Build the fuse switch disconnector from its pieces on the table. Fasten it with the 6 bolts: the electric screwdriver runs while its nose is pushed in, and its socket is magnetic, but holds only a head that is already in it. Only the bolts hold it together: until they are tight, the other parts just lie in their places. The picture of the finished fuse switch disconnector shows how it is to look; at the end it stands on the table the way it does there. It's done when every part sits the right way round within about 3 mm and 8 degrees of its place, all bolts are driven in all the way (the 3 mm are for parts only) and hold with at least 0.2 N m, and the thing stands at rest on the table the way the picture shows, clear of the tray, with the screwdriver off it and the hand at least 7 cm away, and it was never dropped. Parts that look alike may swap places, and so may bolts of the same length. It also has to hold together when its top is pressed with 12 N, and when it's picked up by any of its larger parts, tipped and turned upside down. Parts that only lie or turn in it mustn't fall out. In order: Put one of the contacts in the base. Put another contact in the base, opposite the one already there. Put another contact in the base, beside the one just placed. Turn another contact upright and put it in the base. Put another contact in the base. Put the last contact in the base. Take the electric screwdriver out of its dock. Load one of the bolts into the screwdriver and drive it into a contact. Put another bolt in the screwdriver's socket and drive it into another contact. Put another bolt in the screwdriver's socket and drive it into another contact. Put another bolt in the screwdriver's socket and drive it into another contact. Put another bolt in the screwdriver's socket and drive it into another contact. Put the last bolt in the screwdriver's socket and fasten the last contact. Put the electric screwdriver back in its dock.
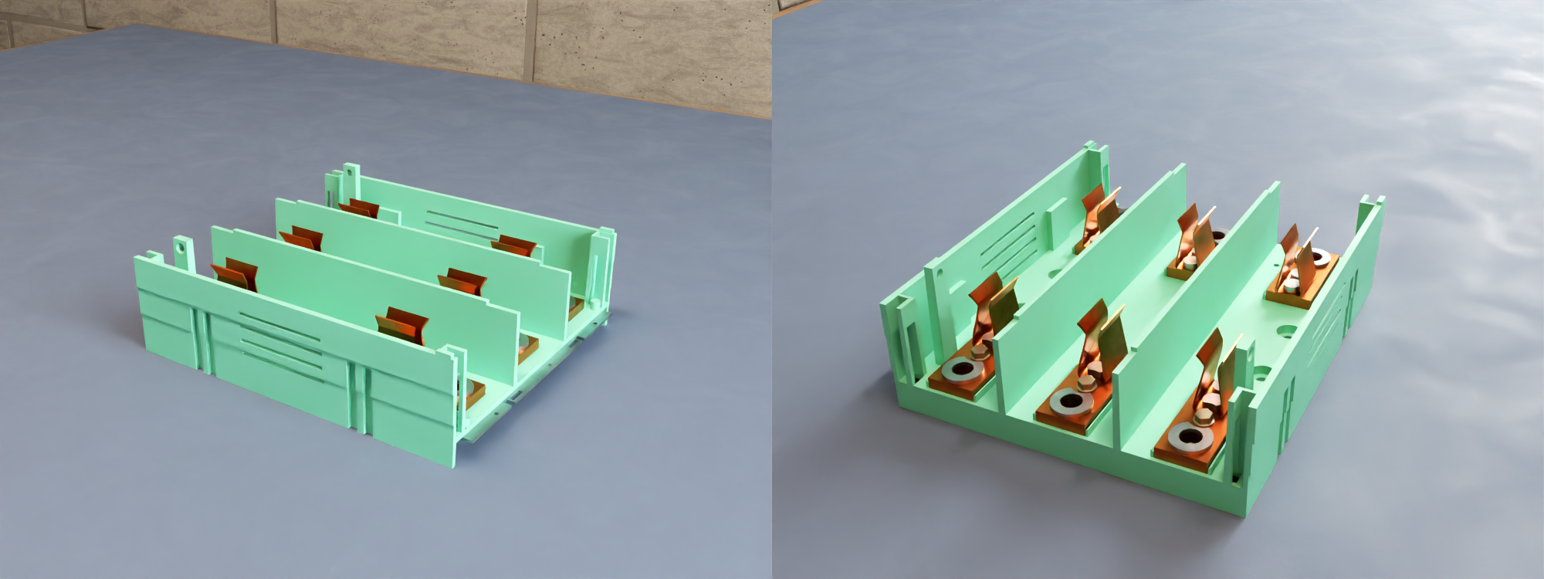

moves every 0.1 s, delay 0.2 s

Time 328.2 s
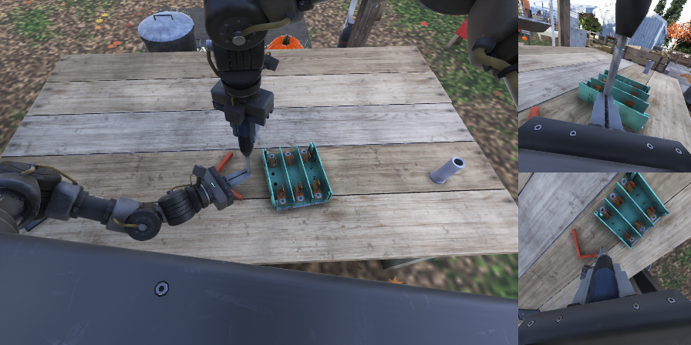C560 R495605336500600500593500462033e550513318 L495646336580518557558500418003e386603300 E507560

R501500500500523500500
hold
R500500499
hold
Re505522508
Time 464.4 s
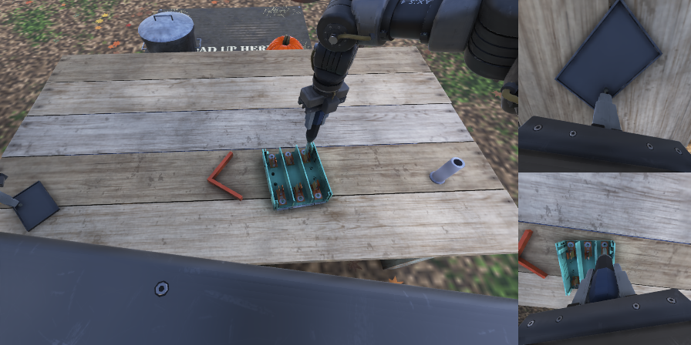C560 R542627365500600500592500539033e583536324 L313668319500600500481500402000e359574288 E507560

R501505500 L504502499
L508501499
L511500498
L513500498
L513500498
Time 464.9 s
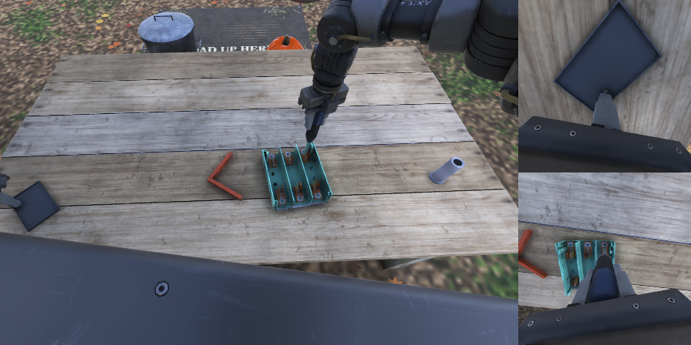C560 R542627365500600500592500539033e582537325 L314669319500600500481500402000e357574285 E507560

R501505500 L512500499
L509500499
L506500499
L501499500
L498497501500500499514
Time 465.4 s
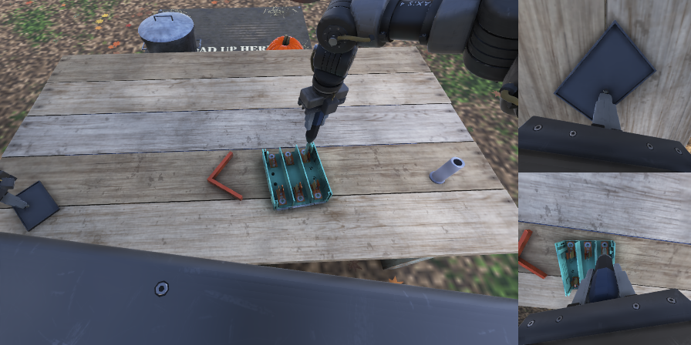C560 R542628365500600500592500539033e583537325 L319669318500600500481500402000e353571276 E507560

R501505500 L498496501500500500513
L499496501500500500500
L500497500
hold
L500499500
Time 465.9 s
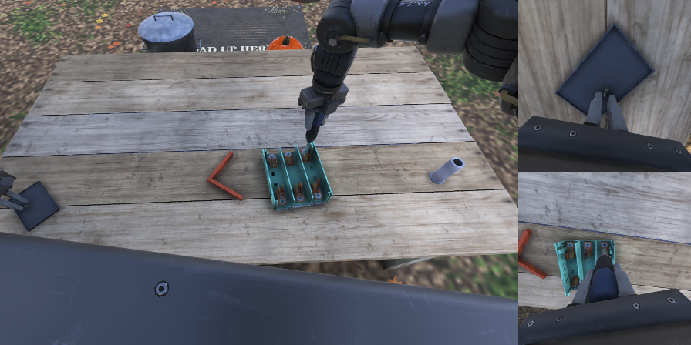C560 R542628365500600500592500539033e583537325 L320668318500600500481500402014e352570276 E507560

R501505500
hold
hold
hold
R501505500
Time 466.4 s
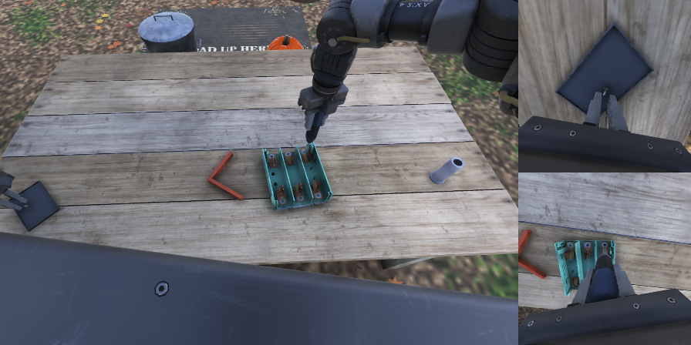C560 R542628365500600500592500539033e583537325 L319667318500600500481500402013e352570276 E507560

hold
hold
Le503514498
hold
R501505500
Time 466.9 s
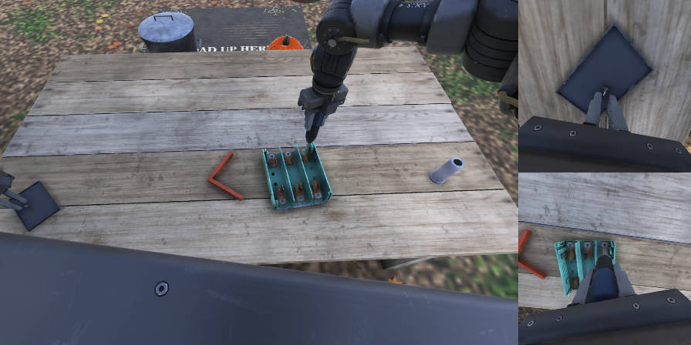C560 R542628365500600500592500539033e582537325 L319667318500600500481500402013e352570276 E507560

hold
hold
hold
R501505500
hold
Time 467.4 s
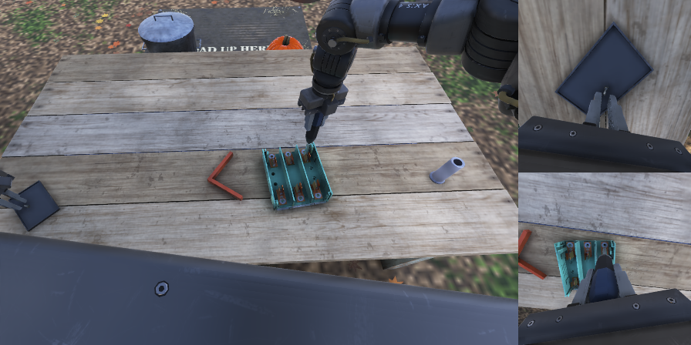C560 R542628365500600500592500539033e583537325 L319667318500600500481500402013e353573275 E507560

hold
hold
hold
hold
hold
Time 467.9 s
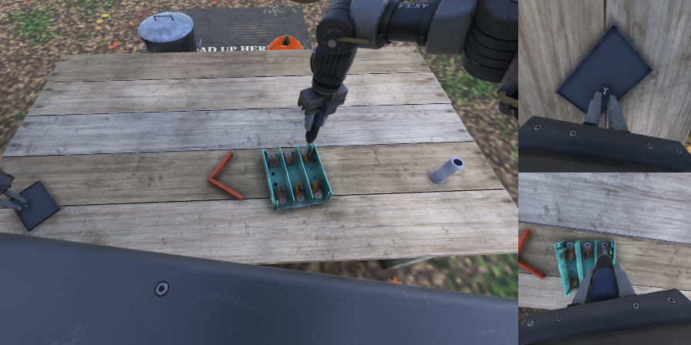C560 R542629365500600500592500539033e582537325 L319667318500600500481500402013e353573275 E507560

hold
hold
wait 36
L501503501
L502507501500499500500
L503509501
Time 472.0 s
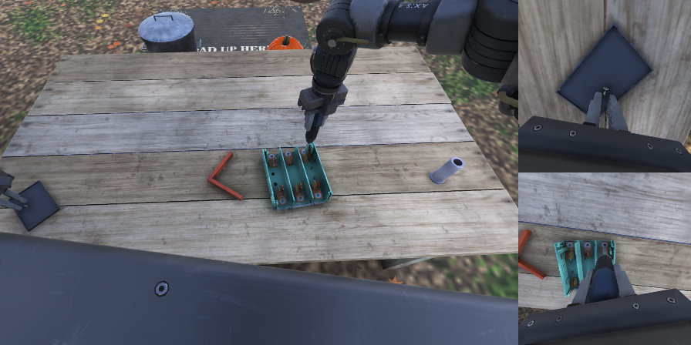C560 R542629365500600500592500539033e582537325 L319667318500600500481500402013e353573275 E507560

L502508501
L501505501
hold
hold
L500501500500500500487
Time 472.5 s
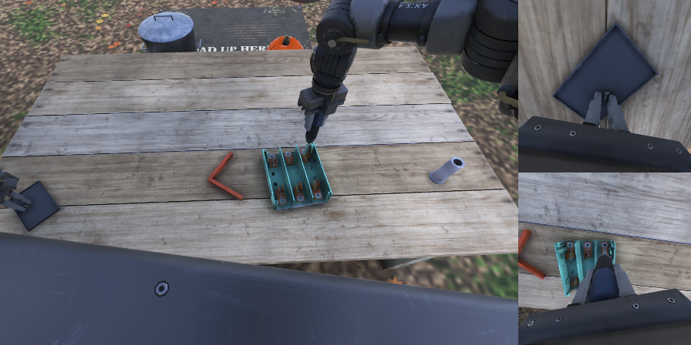C560 R542629365500600500592500539033e582537325 L320670318500600500482500402013e354576276 E507560

hold
hold
L500500501
hold
hold
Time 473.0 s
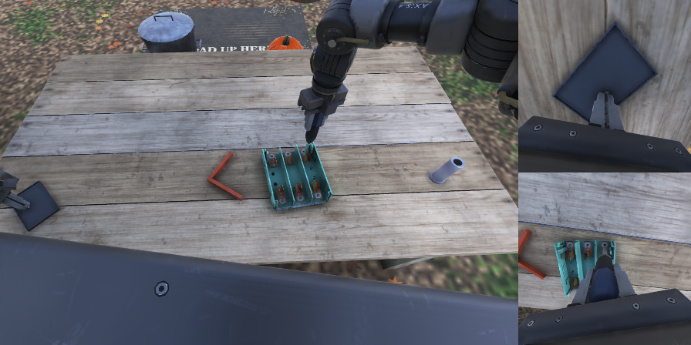C560 R542629365500600500592500539033e582537325 L320670318500600500482500402003e354575276 E507560

hold
hold
hold
hold
Le501506499
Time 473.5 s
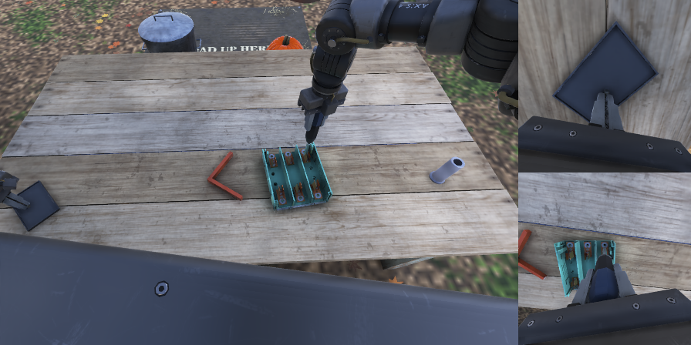C560 R542629365500600500592500539033e582537325 L320670318500600500482500402003e354575276 E507560

hold
hold
hold
L501498500
L501492500
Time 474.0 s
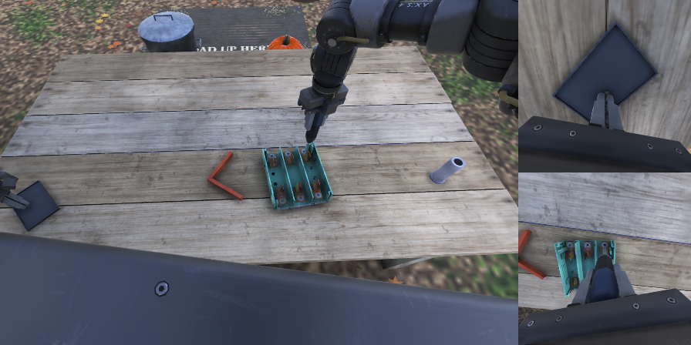C560 R542628365500600500592500539033e582537325 L320670318500600500482500402003e354577276 E507560

L504485500500501500500
L511479501500503499500
L523478502501507498500
L538482503503516497500
L550487504505525495500
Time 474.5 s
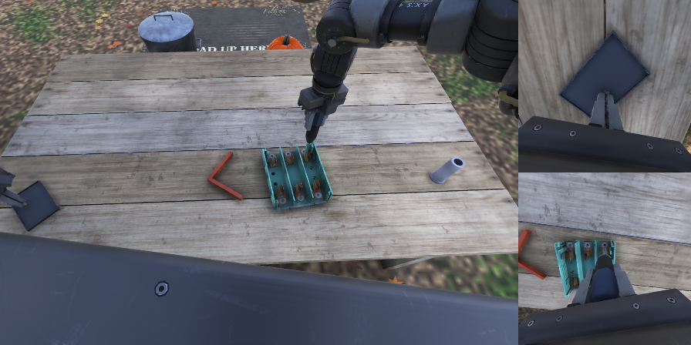C560 R542628365500600500592500539033e583537325 L322664318500600500479500402003e352573272 E507560

L555492504507535494500
L554494505509542493500
L551495505511547493500
L549494505513548494500
R501506500 L547495503515549495500
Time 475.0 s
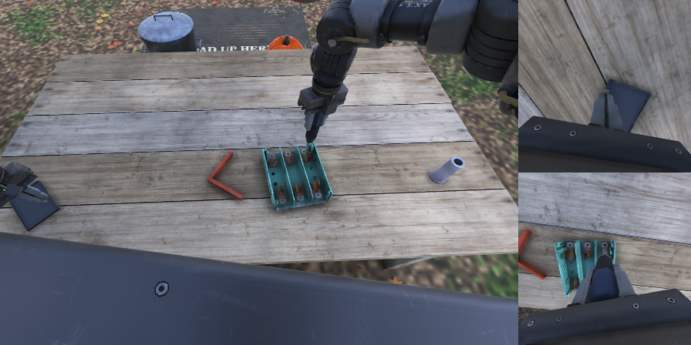C560 R542628365500600500592500539033e582537325 L345659320510599508435512425003e347560263 E507560

L546496502517548496500
R501505500 L544496503519547497500
L544496504521546498500
L544496504522546500500
L546497504524545501500
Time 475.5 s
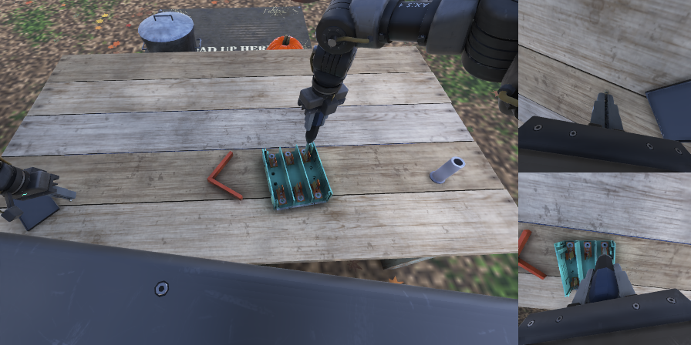C560 R542628365500600500592500539033e582537325 L365657321525595518404527490003e346546265 E507560

L545496504525544503500
L544496504526543503500
L544496505528542504500
L545497506529541505500
L546496505530539506500
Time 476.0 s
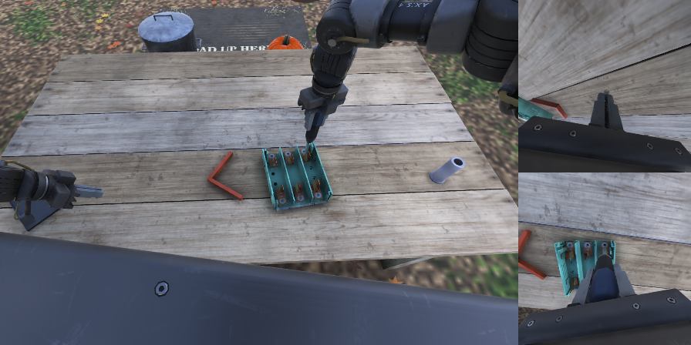C560 R542628365500600500592500539033e582537325 L388655323542586530430509571003e346546265 E507560

L546495504532539507500
L545494502533537508500
L545494502534535509500
L546495503535534510500
L546496504536533511500
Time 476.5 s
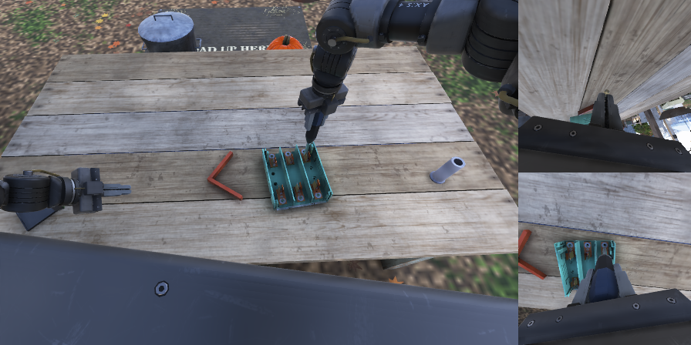C560 R542628365500600500592500539033e582537325 L410653325555573540488459591003e346556261 E507560

L546496504538532512500
L543496503537529511500
L536496502531523510500
L528497502525517508500
L523498502521514507500
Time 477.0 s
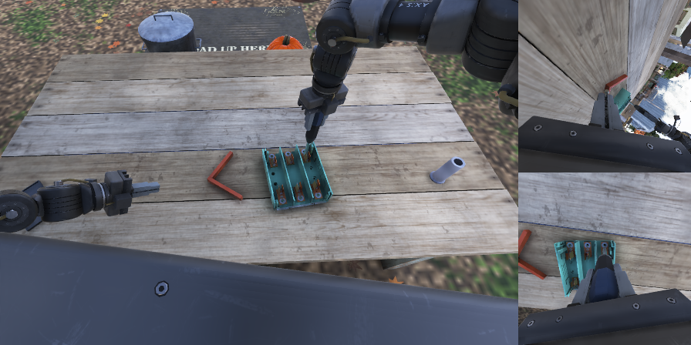C560 R542628365500600500592500539033e582537325 L429651326565559547534421551003e349573256 E507560

L523498503520513507500
L522497503520512507500
L522497503521512507500
L522498503521511507500
L523498502522511507500
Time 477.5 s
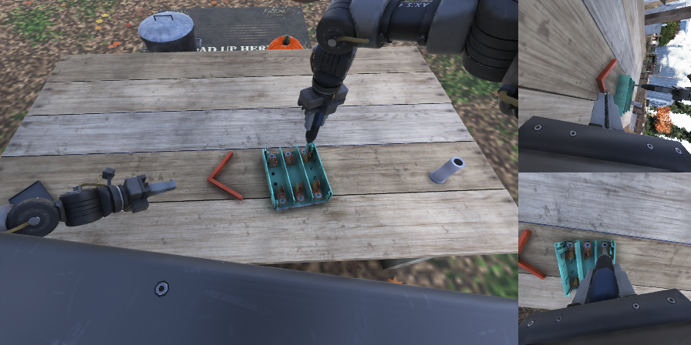C560 R542628365500600500592500539033e582537325 L442649327571549551554416505003e353584255 E507560

L523498501521510508500
L523497501521510508500
L523496502522510508500
L523497502522510508500
L523497503522509508500
